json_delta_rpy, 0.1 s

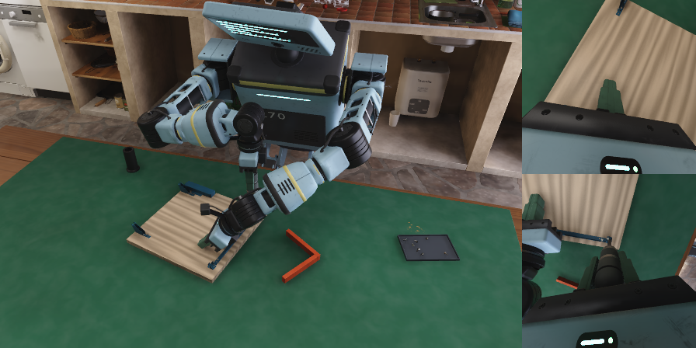R 427 -32 152, -1 0 -100, -98 -18 1, 35. L 587 -130 29, 0 -67 -74, -100 0 -1, 0. Base. Camera 1317 261 889, -76 -23 -60, -27 96 -1

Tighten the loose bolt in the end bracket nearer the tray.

{"right": {"position": {"x": 0.1, "y": -0.9, "z": 1.2}, "grip": 0.23}}
